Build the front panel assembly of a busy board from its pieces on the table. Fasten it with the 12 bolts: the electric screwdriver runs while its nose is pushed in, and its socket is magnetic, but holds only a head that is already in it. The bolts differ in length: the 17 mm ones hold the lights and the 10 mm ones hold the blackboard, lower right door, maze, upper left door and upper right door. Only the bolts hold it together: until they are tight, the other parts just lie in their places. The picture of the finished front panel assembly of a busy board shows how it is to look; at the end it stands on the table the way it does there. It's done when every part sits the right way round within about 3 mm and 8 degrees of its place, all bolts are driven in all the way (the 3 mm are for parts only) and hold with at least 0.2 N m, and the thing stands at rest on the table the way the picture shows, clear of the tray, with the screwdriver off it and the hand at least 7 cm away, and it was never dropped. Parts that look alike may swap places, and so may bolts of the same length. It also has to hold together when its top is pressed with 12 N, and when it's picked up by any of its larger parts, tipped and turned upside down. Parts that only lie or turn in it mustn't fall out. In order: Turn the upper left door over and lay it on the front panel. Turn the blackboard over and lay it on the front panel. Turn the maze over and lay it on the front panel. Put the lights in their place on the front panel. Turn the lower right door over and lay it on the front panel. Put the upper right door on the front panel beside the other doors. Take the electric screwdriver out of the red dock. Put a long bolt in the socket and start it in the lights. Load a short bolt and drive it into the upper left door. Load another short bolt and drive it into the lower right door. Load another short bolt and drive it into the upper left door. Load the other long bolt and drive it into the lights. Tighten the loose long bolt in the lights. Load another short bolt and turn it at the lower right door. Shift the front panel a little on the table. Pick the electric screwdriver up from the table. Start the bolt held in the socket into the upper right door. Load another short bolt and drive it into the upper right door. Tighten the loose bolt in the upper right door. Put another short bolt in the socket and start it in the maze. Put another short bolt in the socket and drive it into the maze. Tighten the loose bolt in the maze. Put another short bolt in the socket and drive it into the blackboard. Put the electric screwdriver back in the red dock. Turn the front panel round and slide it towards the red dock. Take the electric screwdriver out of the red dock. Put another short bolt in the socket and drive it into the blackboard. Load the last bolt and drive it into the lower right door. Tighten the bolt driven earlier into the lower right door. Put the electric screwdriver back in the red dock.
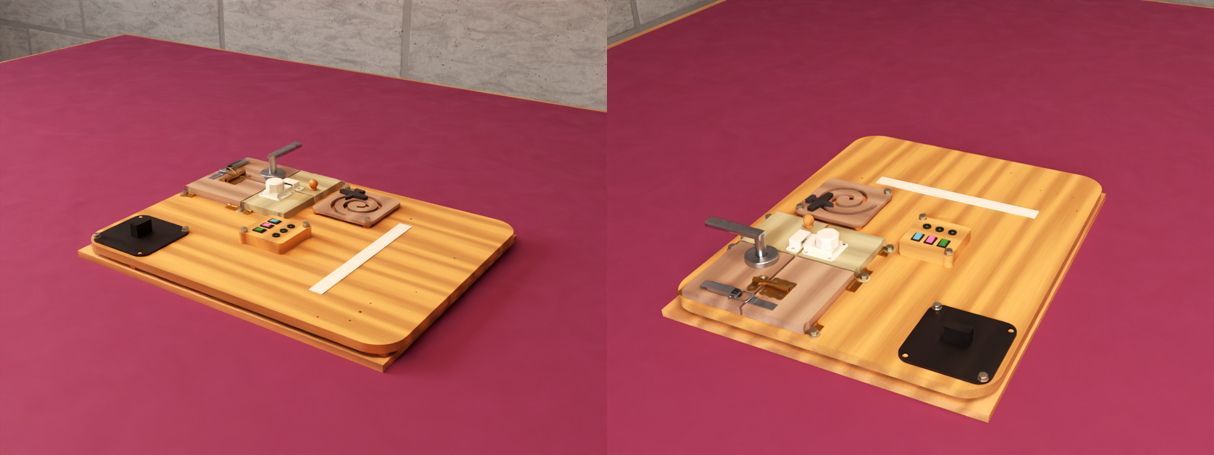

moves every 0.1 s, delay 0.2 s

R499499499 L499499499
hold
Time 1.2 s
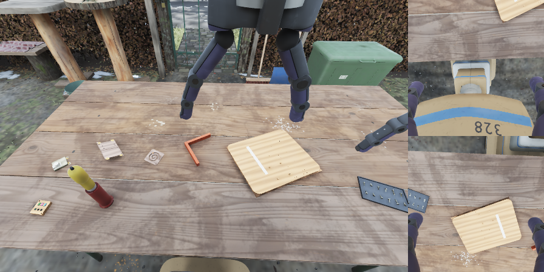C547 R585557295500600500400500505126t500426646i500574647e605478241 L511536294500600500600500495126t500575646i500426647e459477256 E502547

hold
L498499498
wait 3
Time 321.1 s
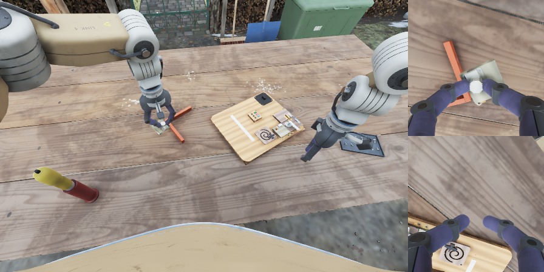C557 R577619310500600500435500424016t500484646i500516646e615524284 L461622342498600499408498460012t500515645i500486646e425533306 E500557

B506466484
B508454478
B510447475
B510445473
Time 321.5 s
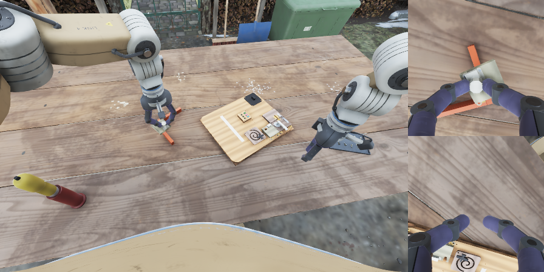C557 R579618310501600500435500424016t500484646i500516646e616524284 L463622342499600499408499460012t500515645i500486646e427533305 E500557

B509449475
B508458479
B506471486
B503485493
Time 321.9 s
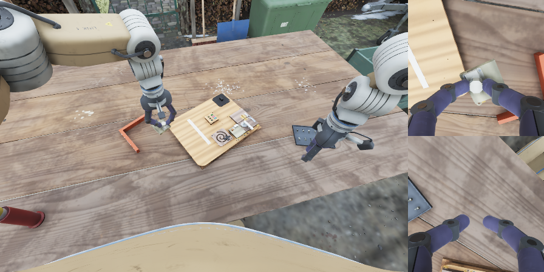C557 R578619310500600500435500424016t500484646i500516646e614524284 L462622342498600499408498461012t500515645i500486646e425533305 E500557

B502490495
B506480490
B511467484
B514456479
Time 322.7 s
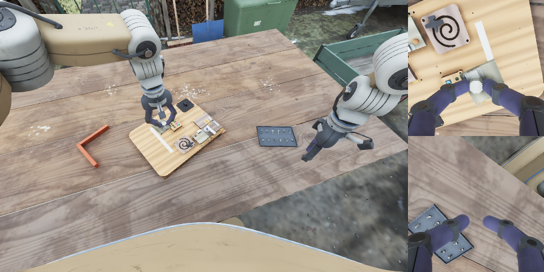C557 R578619310500600500435500424016t500484646i500516646e618524283 L463622342499600499408498461012t500515645i500486646e429533306 E500557

B509471486
B505485493
hold
hold
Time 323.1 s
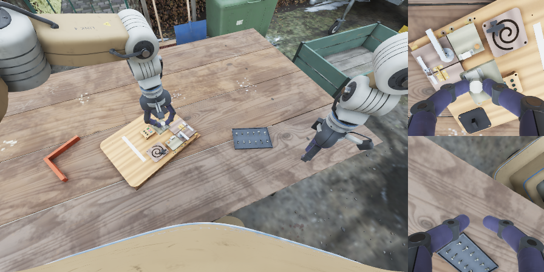C557 R577619310500600500435500424016t500484646i500516646e615524283 L461622342498600499408498460012t500515645i500486646e425533305 E500557

hold
hold
hold
hold
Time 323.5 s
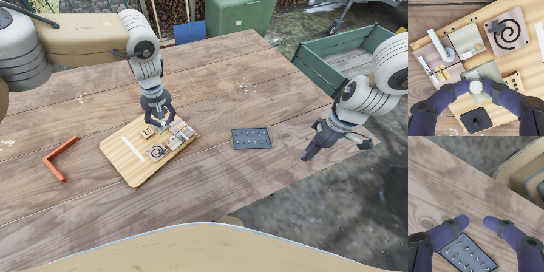C557 R578619310500600500436500423016t500484646i500516646e618524284 L462622342499600499408499461012t500515645i500486646e429533306 E500557

hold
hold
hold
hold
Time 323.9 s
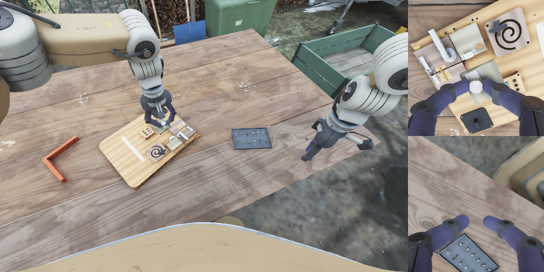C557 R578619310500600500436500424016t500484646i500516646e618524284 L462622342499600499408498460012t500515645i500486646e429533306 E500557

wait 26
L499503499
L499508499500500499500
L499514498500501498500
L499519499501501498500
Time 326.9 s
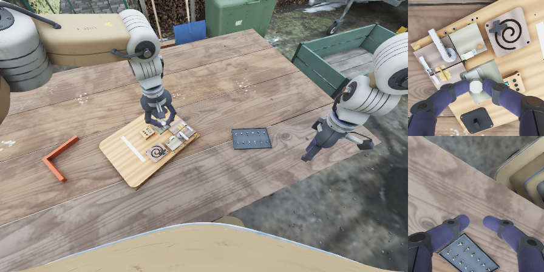C557 R578619310500600500436500424016t500484646i500516646e618524284 L462623342499600499408498460012t500515645i500486646e429533306 E500557

L499520499
L499517499501500499500
L499511498
L499506498
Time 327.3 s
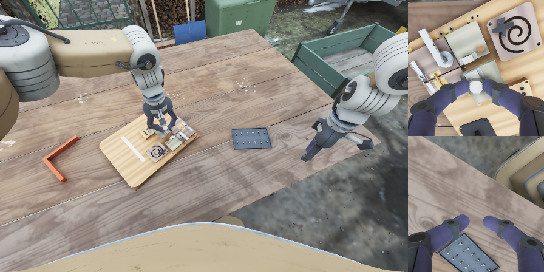C557 R578619310500600500436500424016t500484646i500516646e618524284 L462631343501600499408500461012t500515645i500486646e429538306 E500557

L499502499
hold
hold
hold
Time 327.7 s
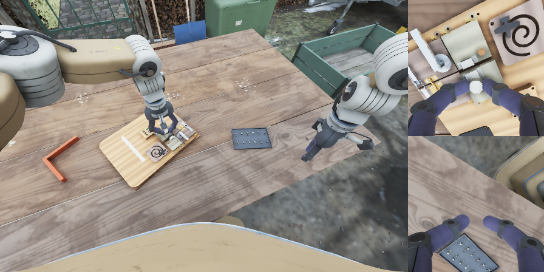C557 R578619310500600500436500424016t500484646i500516646e618524284 L462635343501600500408501461012t500515645i500486646e429541306 E500557

hold
hold
L499499498
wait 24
L499499498
L499501498
L499502498
L499503498
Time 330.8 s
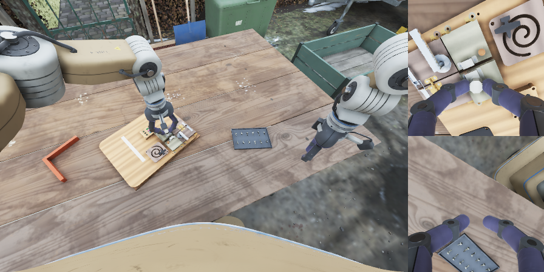C557 R578619310500600500436500424016t500484646i500516646e618524284 L462635342501600500408501461012t500515645i500486646e429541306 E500557

L500502498
L500501498
L500501498
hold
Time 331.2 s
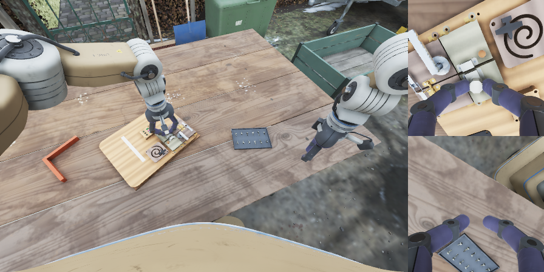C557 R578619310500600500436500424016t500484646i500516646e618524284 L462636342501600500408501461012t500515645i500486646e429542306 E500557

L499500499
L499500499
hold
hold
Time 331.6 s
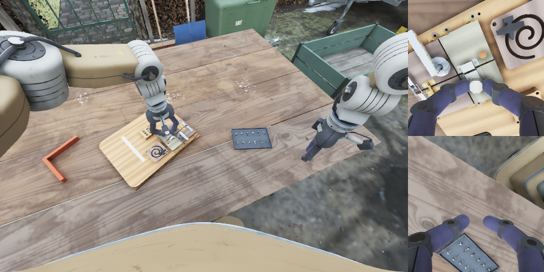C557 R578619310500600500435500424016t500484646i500516646e618524284 L463637342501600500408501461012t500515645i500486646e430543306 E500557

hold
hold
hold
hold
hold
hold
Li500511496
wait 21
Lt500494498i500509497
Lt500498499i500503499
Lt500501500i500499500
Lt500503500i500497500
L499499498
hold
Li500498500
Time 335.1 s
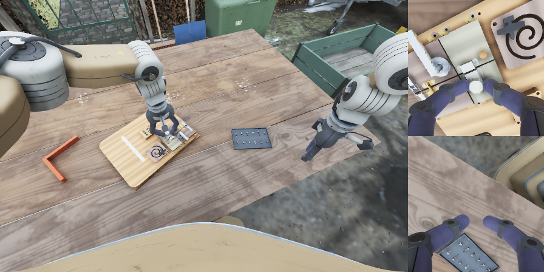C557 R578619310500600500435500424016t500484646i500516646e618524284 L463637342501600500408501461017t500517645i500484646e430543306 E500557

Lt500501500
hold
Li500499500
L499497499
L499495499
L499493498t500504500i500496500
L499490498
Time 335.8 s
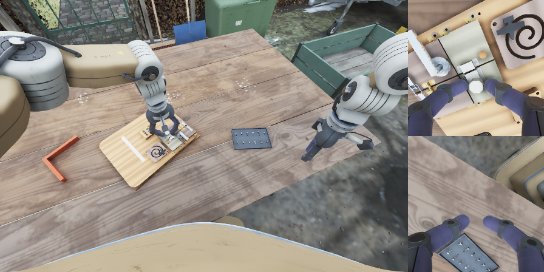C557 R578619310500600500435500424016t500484646i500516646e617524284 L463637342501600500408501461021t500519645i500482646e430543306 E500557

L499486499
L498480498
L498475498
L499482498
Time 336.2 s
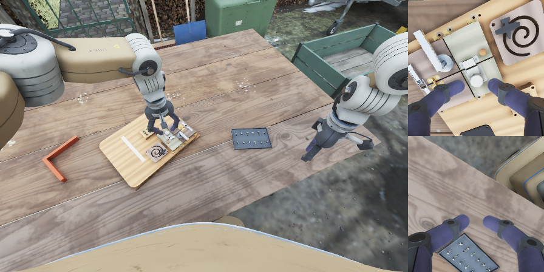C557 R578619310500600500436500424016t500484646i500516646e618524284 L463633342501600500408501461028t500523646i500478646e429540306 E500557

hold
hold
hold
hold
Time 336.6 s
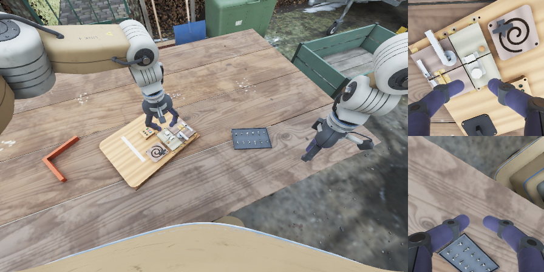C557 R578619310500600500436500424016t500484646i500516646e618524284 L463627342501600500408501461028t500523645i500478646e427536306 E500557

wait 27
Lt500501500i500499500
L495496497500502500500
L489492494500503500500t500504500i500496500
L480485488501504500500i500497500
L472479483501506500500t500504500i500496500e466480496
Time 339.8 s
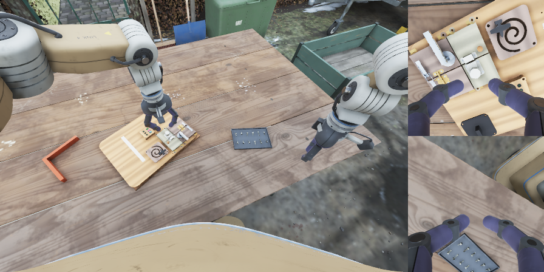C557 R578619310500600500435500424016t500484646i500516646e617524284 L461626342501600500407501463030t500524646i500477647e426536306 E500557

Re499501501 L465475480500509500500t500504500i500496500
L462473478499510500500t500504501i500496500e462470488
L461475477499509501500t500505501i500495500
L461470478499509501500
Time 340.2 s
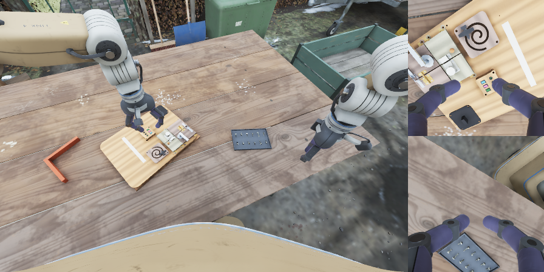C557 R578619310500600500435500424016t500484646i500516646e618524284 L449618335501600501404501473040t500529646i500472647e412529304 E500557

L461472478498510500500t500505500i500494500e466480479
L461472479499510500500t500503500i500497500
L461472478499509501500t500506500i500494500e470479474
L461472478499509501500t500503500i500497500e474475472
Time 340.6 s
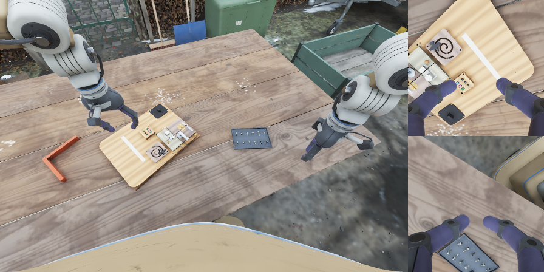C557 R578618310500600500436500424016t500484646i500516646e618524284 L433605326501600501401501487050t500534646i500467647e395517296 E500557

L462473479499510501500t500506500i500493500
L462472478499510501500t500503500i500496500e475485468
L461472477499510501500t500507500i500493500e477487467
L461472478499509501500t500503500i500496500e481487466
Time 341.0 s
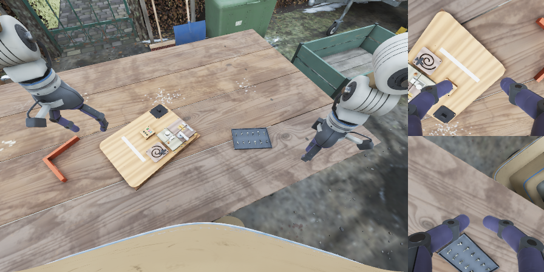C557 R578619310500600500435500424016t500484646i500516646e618524284 L417595318500600501400500501061t500539646i500462647e381509283 E500557

L463473480499509501500t500506500i500493500
L467475481499508501500t500503500i500496500e489490471
L475479485499506501500t500504500i500495500
L483486490499504501500
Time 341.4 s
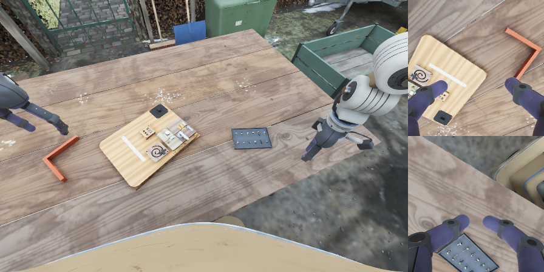C557 R578619310500600500435500424016t500484646i500516646e618524284 L401583309500600501401500515073t500545646i500456647e371505267 E500557

L491492494
L497496497499501501500
hold
hold
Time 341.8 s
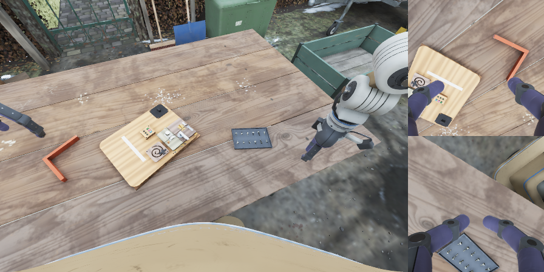C557 R578619311500600500435500424016t500484646i500516646e618524284 L395579306500600500402500520079t500548646i500452647e368503260 E500557

hold
hold
B500502503
B497509515
B494521532
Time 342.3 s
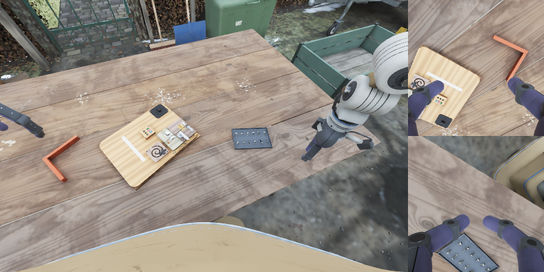C557 R578619311500600500436500424016t500484646i500516646e618524284 L394578306500600500402500520079t500548646i500452647e368503260 E500557

B491531548
B489536557
B488538561
B489535555
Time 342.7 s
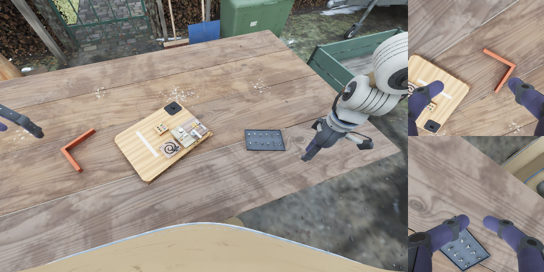C557 R577619310500600500436500424016t500484646i500516646e616524284 L394578305499600500402499520079t500548646i500452647e366503259 E500557

B492528543
B495516525
B498509514
B500513519
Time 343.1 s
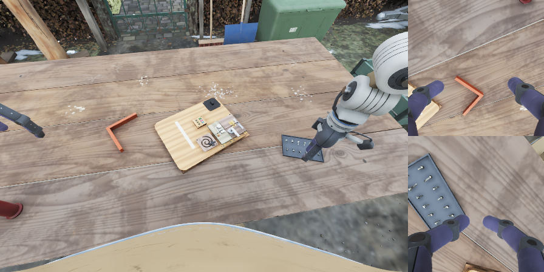C557 R579618311501600500436501424016t500484646i500516646e619524284 L395579306500600500402500520079t500548646i500452647e369503260 E500557

B500523535
B499533550
B498539558
B498539558
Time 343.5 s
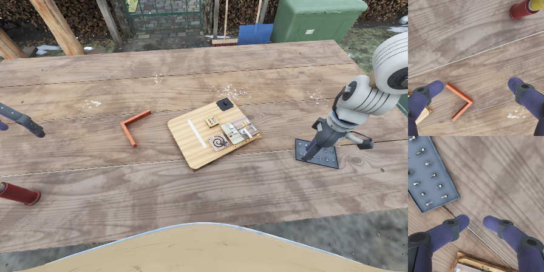C557 R577619311499600500435500424016t500484646i500516646e616524284 L394578306499600500402499520079t500548646i500452647e366503260 E500557

B499535553
B499526539
B499514521
hold
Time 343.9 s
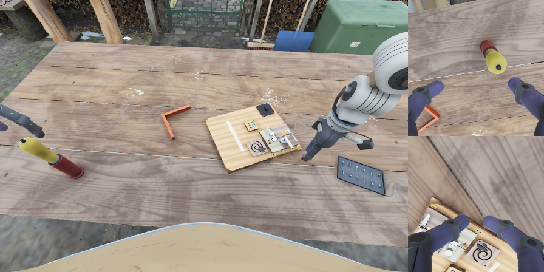C557 R579618310501600500436500424016t500484646i500516646e617524286 L395579306500600500402500520079t500548646i500452647e367503258 E500557

hold
hold
hold
hold
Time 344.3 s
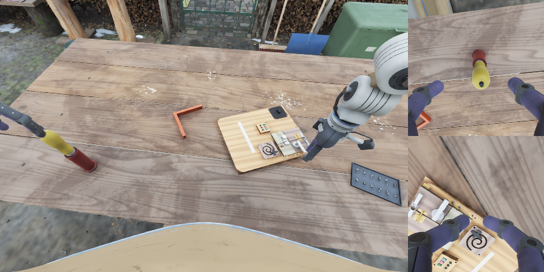C557 R579619311500600500435500424016t500484646i500516646e618524284 L395578306499600500402499521079t500548646i500452647e368503260 E500557

hold
hold
hold
hold
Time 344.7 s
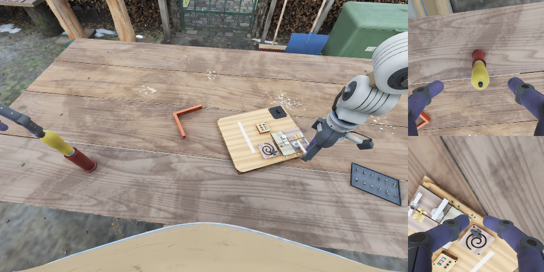C557 R578618311500600500436500424016t500484646i500516646e618524284 L394579306500600500402500520079t500548646i500452647e368503260 E500557

hold
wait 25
Lt500498500i500502500
L500500501t500496500i500506500
L500503504t500490499i500515499
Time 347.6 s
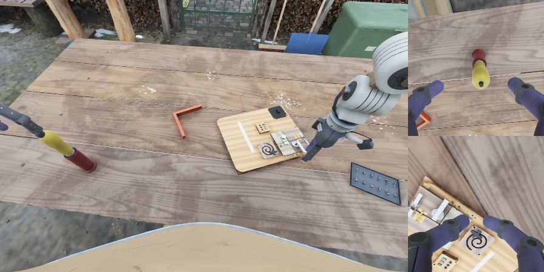C557 R578619311500600500435500424016t500484646i500516646e618524284 L394579306500600500402500520079t500548646i500452647e368503260 E500557

L499508508t500480497i500528496
L499513511t500472494i500538490
L499518510500499500500t500473493i500534489
L500523508t500507502i500487503
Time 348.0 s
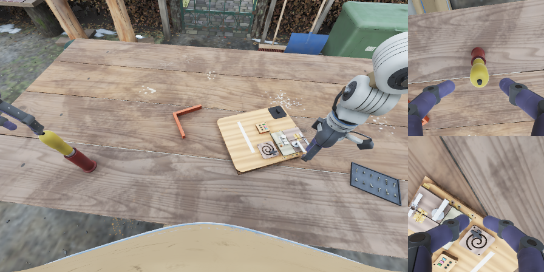C557 R578619311500600500435500424016t500484646i500516646e618524284 L394581308500600499402500520054t500537645i500466646e369503262 E500557

L500529504t500518505
L500533501t500511505i500482508
L500534499t500506501i500489502
L501530499
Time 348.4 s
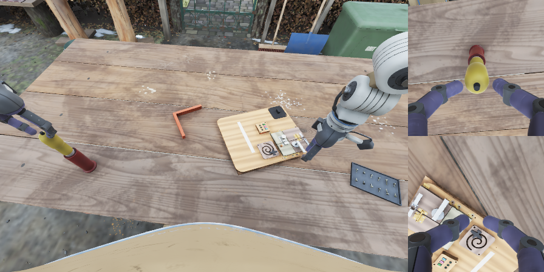C557 R578619310500600500436500424016t500484646i500516646e618524284 L394593312500600499402500520043t500532646i500472646e369507267 E500557

L500524498
L500515498
L500507498
hold
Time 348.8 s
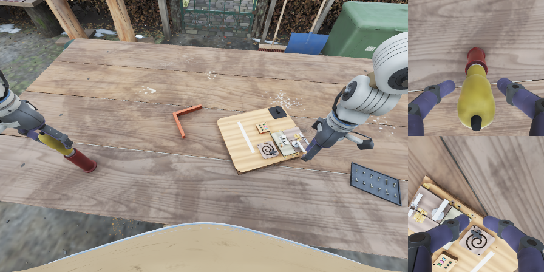C557 R578619310500600500436500424016t500484646i500516646e618524284 L394605312500600499402500520051t500534646i500466647e368514270 E500557

hold
hold
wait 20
L500500499
L500502499e500506503
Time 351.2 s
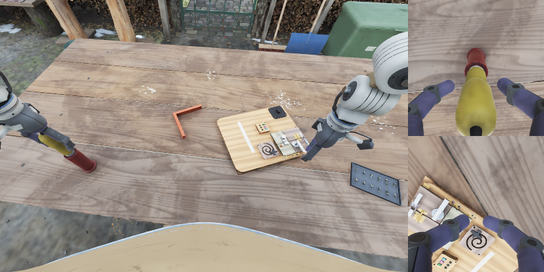C557 R578619310500600500435500424016t500484646i500516646e618524284 L394607312500600499402500520052t500534646i500466647e368515270 E500557

L501504499
L501504499
L500504500e500506503
L500504500
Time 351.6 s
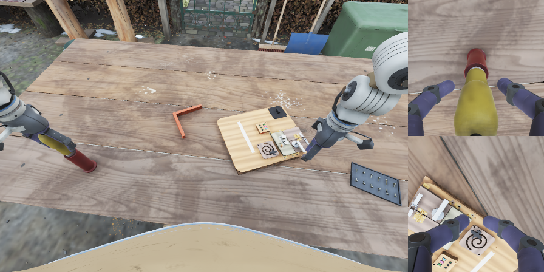C557 R578619310500600500435500424016t500484646i500516646e618524284 L394608312500600499402500520052t500534646i500466647e368517270 E500557

L500504499
L501504499
L501503499
L501502499
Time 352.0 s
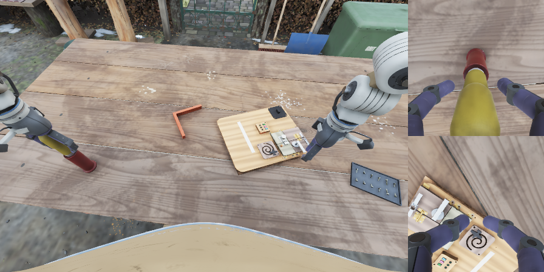C557 R578618310500600500436500424016t500484646i500516646e618524284 L394610312500600499402500520052t500534646i500466647e368519271 E500557

L500501499
hold
hold
hold
